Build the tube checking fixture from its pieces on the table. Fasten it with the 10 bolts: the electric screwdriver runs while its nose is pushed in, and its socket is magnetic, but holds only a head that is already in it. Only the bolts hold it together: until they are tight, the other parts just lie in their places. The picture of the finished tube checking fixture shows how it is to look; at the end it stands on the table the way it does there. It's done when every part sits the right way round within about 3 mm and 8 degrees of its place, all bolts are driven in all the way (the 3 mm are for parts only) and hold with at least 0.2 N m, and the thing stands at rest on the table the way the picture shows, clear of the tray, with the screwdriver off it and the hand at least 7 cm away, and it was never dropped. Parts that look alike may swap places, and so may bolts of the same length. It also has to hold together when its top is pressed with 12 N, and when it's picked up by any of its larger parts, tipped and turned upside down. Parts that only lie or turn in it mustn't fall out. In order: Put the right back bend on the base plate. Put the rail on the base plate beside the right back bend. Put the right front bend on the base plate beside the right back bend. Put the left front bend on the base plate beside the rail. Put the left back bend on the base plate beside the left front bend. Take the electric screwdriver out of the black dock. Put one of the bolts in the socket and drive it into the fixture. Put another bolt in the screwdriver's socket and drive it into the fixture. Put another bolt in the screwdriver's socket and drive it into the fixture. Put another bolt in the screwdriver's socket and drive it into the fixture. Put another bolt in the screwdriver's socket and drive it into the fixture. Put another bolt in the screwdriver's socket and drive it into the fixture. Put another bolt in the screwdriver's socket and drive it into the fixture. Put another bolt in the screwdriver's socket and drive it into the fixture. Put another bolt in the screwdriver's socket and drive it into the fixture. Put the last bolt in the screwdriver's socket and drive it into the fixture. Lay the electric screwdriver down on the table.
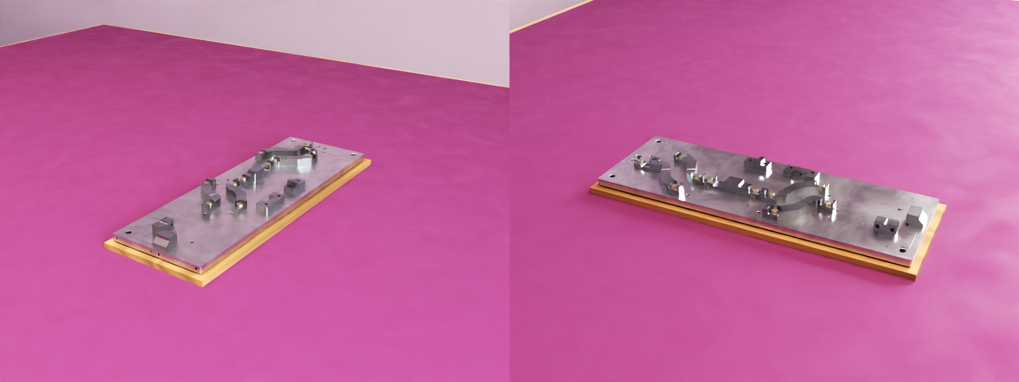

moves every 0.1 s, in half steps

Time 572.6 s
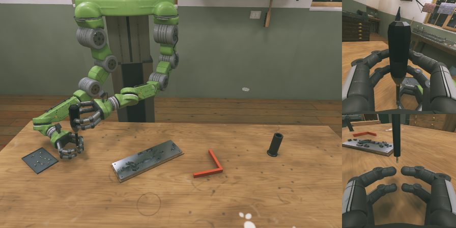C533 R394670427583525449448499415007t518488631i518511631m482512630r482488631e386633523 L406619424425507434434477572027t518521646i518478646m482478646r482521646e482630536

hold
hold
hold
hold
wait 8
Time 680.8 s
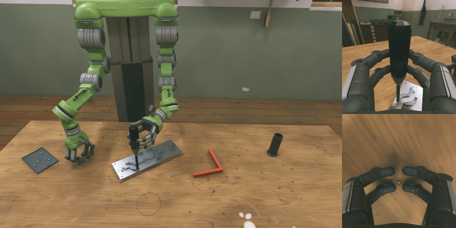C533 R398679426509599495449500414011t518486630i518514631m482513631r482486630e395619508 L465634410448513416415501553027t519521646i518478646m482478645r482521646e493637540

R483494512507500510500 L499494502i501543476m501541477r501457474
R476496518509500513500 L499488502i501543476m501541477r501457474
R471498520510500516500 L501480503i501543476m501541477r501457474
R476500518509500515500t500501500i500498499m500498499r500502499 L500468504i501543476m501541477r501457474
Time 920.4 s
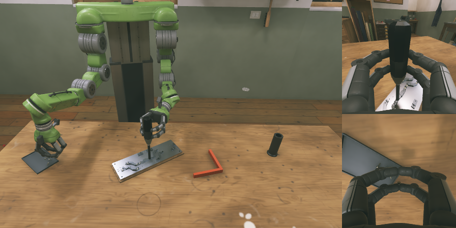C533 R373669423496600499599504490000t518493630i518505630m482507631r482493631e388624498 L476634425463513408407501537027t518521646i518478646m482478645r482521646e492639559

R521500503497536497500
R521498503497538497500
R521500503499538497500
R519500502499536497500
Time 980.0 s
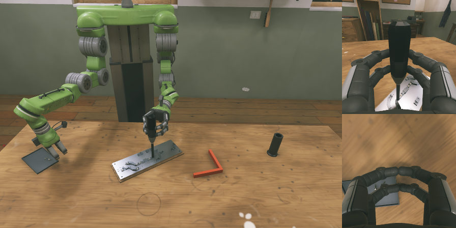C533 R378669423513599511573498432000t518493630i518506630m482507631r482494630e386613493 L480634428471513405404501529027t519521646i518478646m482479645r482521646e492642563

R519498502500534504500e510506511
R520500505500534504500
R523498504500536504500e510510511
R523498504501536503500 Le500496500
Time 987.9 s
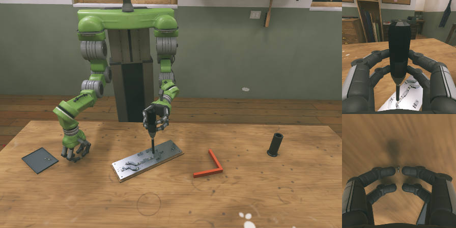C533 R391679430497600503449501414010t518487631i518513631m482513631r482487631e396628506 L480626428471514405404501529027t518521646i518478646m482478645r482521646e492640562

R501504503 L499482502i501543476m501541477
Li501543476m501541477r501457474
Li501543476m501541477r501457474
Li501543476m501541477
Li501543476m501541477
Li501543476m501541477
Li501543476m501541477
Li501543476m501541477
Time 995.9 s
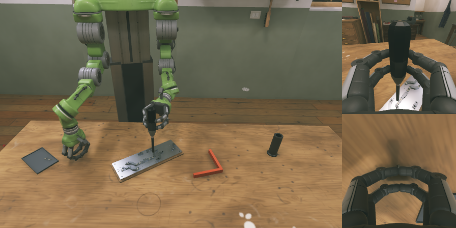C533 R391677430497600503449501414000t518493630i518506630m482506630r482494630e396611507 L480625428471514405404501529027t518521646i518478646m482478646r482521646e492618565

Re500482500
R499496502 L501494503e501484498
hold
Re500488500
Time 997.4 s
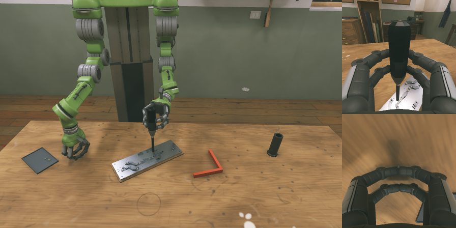C533 R391677430497600503449501414000t518493630i518506630m482506630r482494630e396607507 L480625428471514405404501529027t518521646i518478646m482478646r482521646e492615565

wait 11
L499496502
R501498503498500499500 L490494502500502500500
R501496503495502496500 L479494502502504501500
R501496503493502490500 L466492502503508503500e501504494
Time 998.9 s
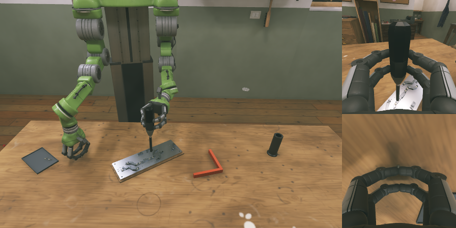C533 R391677430499600501448500415000t518493630i518506630m482506630r482494630e395607508 L477624428469514406405500531027t518521646i518478646m482478646r482521646e492614564

R501494503491500485500 L453488501505510504500e502510490
R499492502487498481500 L436482500505512504500
R499492502485500475500 L423480500504516506500
R501492503484500473500 L410482501505520509500
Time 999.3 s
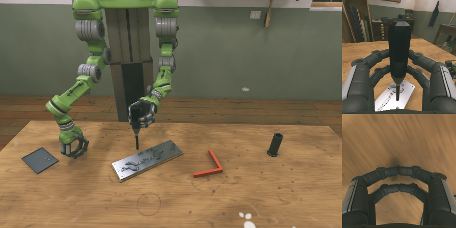C533 R392676430515598491448500414000t518493630i518506630m482506630r482494630e393609513 L462622427459516410409495541027t518521646i518478646m482478646r482521646e492615562

R499492502482500472500e489518528 L400480498505522509500e495504467
R499492502481500469500 L395482498504522511500
R499492502481500469500 L395482498504522511500
R500490500479500469500 L395480498504522511500
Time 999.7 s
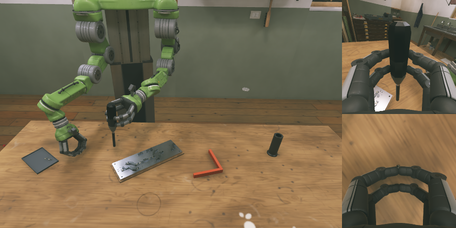C533 R392674429536591478448500414000t518493630i518506630m482506630r482494630e391612519 L439618426444515419417487555027t518521646i518478646m482478646r482521646e491615554

R501494503481500469500 L394482500501522512500
R502494501481500469500 L399482500501522512500r500458474
R502494501481500469500 L405484501501520512500
R500492500479502469500 L420490501499516511500
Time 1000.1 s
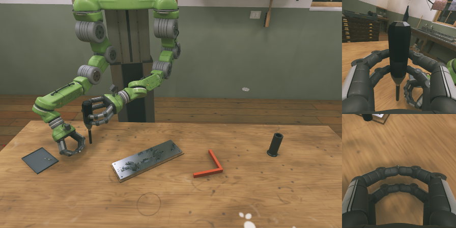C533 R393672428556576466448500414000t518493630i518506630m482506630r482494630e389614522 L417615425431511428428479566027t518521646i518478646m482478646r482521645e486615544

R501494503479502469500 L436498501498514508500
R501494503480500471500 L451502502498512508500
R502494501480500471500 L465504499499508506500
R504492502481500469500 L480508500
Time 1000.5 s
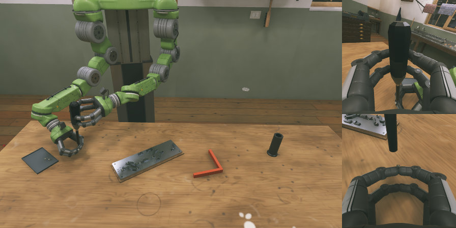C533 R393671428571556456448500415000t518493630i518506630m482506630r482494630e388617523 L406616424426507433434477571027t518521646i518478646m482478646r482521645e483618538

R504492502481500469500 L493510501499502502500
R502492501482500472500 L501508503
R502494501483500475500 L503506503
R503496503485500480500
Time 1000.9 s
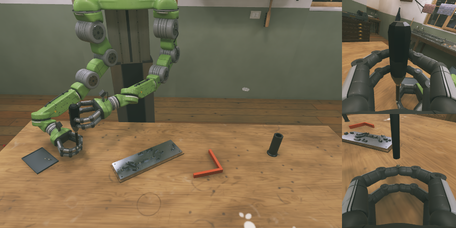C533 R394669427580534451448500415000t518493630i518506630m482506630r482494630e385620522 L406619424426506434434476571027t518521646i518478646m482478646r482521645e482619538

R503496503488500483500
R504496502492500488500
R504498502495500491500
hold
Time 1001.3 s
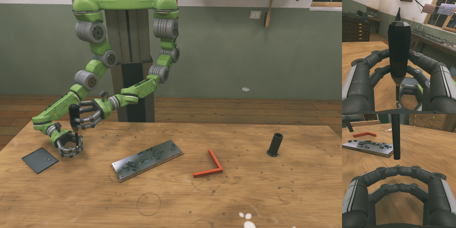C533 R394668427582525449448500415000t518493630i518506630m482506630r482494630e384622521 L406619424426506434434476571027t518521646i518478646m482478646r482521645e482619538

R501498503
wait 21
Lr500458475
hold
hold
hold
hold
hold
hold
hold
hold
hold
hold
hold
hold
hold
hold
R502494501t500508495i500486490m500486491r500514491
R504490502t500512493i500481486m500481487r500519487
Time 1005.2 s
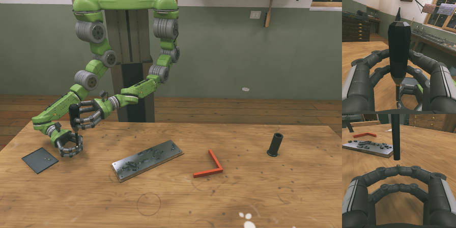C533 R394668427582525449448500415000t518493630i518506630m482505630r482495630e384622521 L406619424426506434434476571027t518521646i518478646m482478646r482521645e482619538

R505486502t500512492i500481485m500481486
R505486502i500480485r500519487
R504488502i500480484
R504490502
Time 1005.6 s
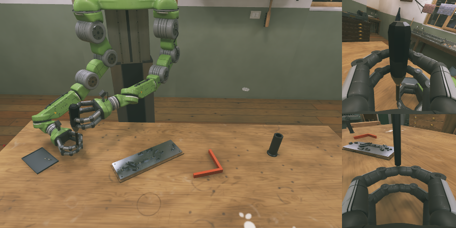C533 R395665427582525449447500415000t518494630i518506631m482505630r482495630e385621522 L406619424426506434434476571027t518521646i518478646m482478646r482521645e482619538

R504490502
R504486502
R504484500 L501500503
R503484499
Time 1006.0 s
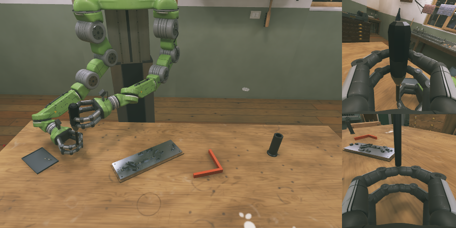C533 R396664427582525449448500415000t518494630i518506631m482505630r482495630e385621522 L406618424426506433434476571027t518521646i518478646m482478645r482521645e482619538

R502488501
hold
hold
R502496501500500500500m500482487r500518487
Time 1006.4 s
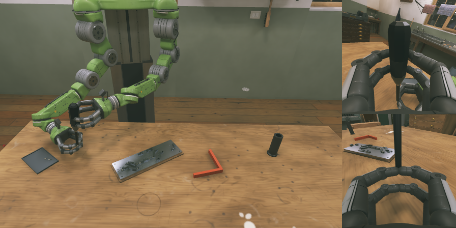C533 R396663427582525449447500415000t518494630i518506631m482505630r482495630e385620522 L406618424426506433434476571027t518521646i518478646m482478645r482521645e482619538

R502498501t500511493i500481485m500483488r500517488 L500506504
R501502503t500509494i500483487m500484490r500515490
R501504503t500507496i500487490m500488493r500512493
R499502502t500504498i500490494m500492496r500508496
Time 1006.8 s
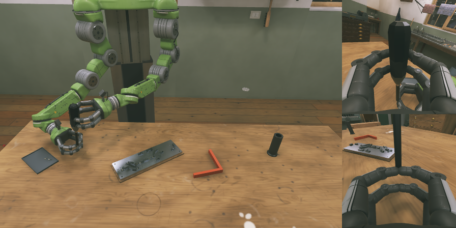C533 R396664427582525449447500415000t518494630i518506631m482505630r482495630e385621522 L406619424426506433434476571027t518521646i518478646m482478646r482521645e482619538

R499500502t500502499i500494496m500495498r500505498
R501500503
Ri500494495 Lm500542476
hold
Ri500493495m500494496
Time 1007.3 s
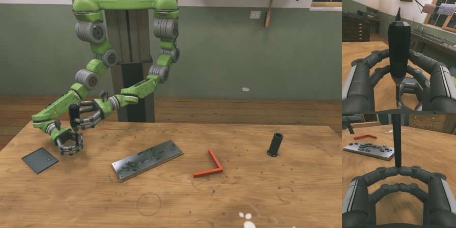C533 R395665427582525449447500415000t518493631i518506631m482506631r482494631e385621522 L406619424426506433434477571027t518521646i518478646m482478646r482521645e482619538

Rt500503498m500493496r500507496
Rt500504498i500492494m500492495r500508495
Ri500491494
Rt500502499i500496497m500496498r500504498
Rt500499500i500501500m500500501r500500501
Rm500501500r500499500
Rt500498500i500502500m500502500r500498500
Rt500497500i500503500m500502499r500498499
Rt500496500i500504500m500503499r500497499
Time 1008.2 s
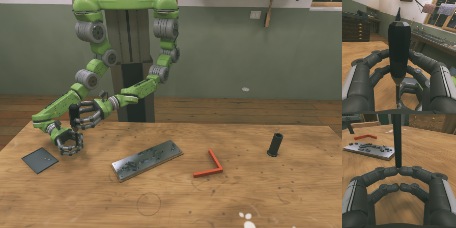C533 R395665427582525449447500415001t518491631i518508631m482508631r482492631e385621522 L406619424426506433434477571027t518521646i518478646m482478646r482521645e482619538

Ri500505500
Rt500499500m500502500r500498500
Rm500502500r500498500
Rr500498500
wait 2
Ri500499500 Li500543475
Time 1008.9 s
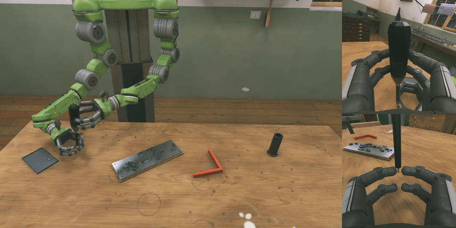C533 R395665427582525449447500415007t518489631i518512631m482511631r482488631e385621522 L406619424426506434434476571027t518521646i518478646m482478646r482521645e482619538

R501500503
R498506504
R498510504
R498514504
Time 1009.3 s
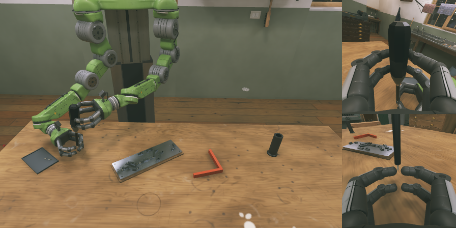C533 R395667427582525449448500415006t518489631i518511631m482511631r482488631e385621521 L406619424426506434434476571027t518521646i518478646m482478646r482521645e482619538

R498518505t500499500
R498512505
R500504504
hold
hold
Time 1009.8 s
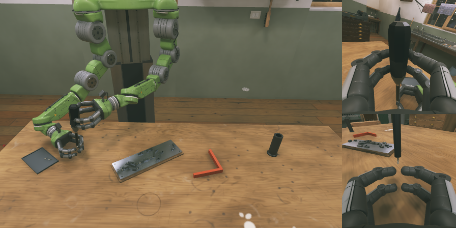C533 R394669428582525449447500415007t518488631i518511631m482511631r482488631e384622521 L406619424426506434434476571027t518521646i518478646m482478646r482521645e482619538

hold
hold
hold
hold
hold
hold
hold
hold
hold
hold
hold
hold
hold
hold
hold
hold
hold
hold
hold
hold
hold
hold
hold
hold
hold
hold
Lr500458476
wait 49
Lr499459476
hold
hold
hold
hold
hold
hold
Li499543475m499542476r499459476
Li499543475m499542476r499459476
Li499543475m499542476r499459476
Li499543475m499542476r499459476
Li499543475m499542476r499459476
Li499543475m499542476r499459476
Li499543475m499542476r499459476
Li499543475m499542476r499459476
Li499543475r499459476
Li499543475r499459476
Li499543475r499459476
Li499543475r499459476
Li499543475r499459476
Li499543475r499459476
Li499543475r499459476
Li499543475r499459476
Li499543475r499459476
Li499543475r499459476
Li499543475r499459476
Li499543475m499542475r499459476
Li499543475m499542475r499459476
Li499543475r499459476
Li499543475m499542476
Li499543475m499542476
Li499543475m499542476
Li499543475m499542475r499459476
Li499543475m499542475r499459476
Li499543475
Li499543475m499542476
Li499543475m499542476
Li499543475
Li499543475
Li499543475
Li499543475
Li499543475
Li499543475r499459477
Li499543475r499459477
R502496501 L503494503i499543475r499459477
R502488501 L507492503i499543475m499542475r499459476
R499482502498500504500 L517492506498502499500i499543475m499542475r499459476
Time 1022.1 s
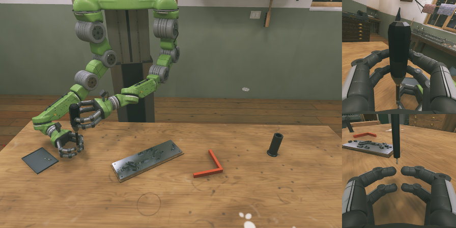C533 R394668427582525449447500415007t518488631i518511631m482511631r482488631e384622521 L406618424425506434434477572027t518521646i518478646m482478646r482521645e482619538

R497478503493498510500 L533492510499502497500i499543475r499459477
R492476503486494520500 L551494512497502497500i499543475r499459477
R488476501480488530500 L572496515496504494500i499543475r499459477
R486482502475482541500 L588502518494506493500i499543475r499459477
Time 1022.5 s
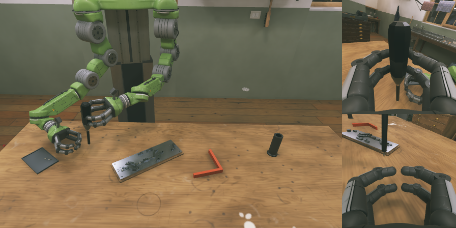C533 R392663427580534451455480413007t518488631i518511631m482511631r482488631e385621522 L419618427424508435435481574027t518521646i518478646m482478645r482521645e486620542

R482490501469476548500i500501500 L598506516494506493500i499543475m499542476r499459477
R478498499467472553500 L603508516494506493500i499543475m499542476r499459477
R477500496466468555500 L602506518494508493500i499543475r499459477
R477498496467464553500m500501500 L602506518493508492500i499543475r499459477
